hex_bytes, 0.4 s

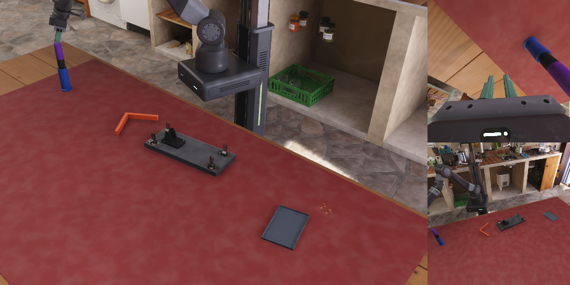R -684 807 1863, -32 94 -9, 27 0 -96, 21. Base. Camera 971, 0 59 81, 100 0 0

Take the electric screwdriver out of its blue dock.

74AA5659A8069A0851AB2800800800
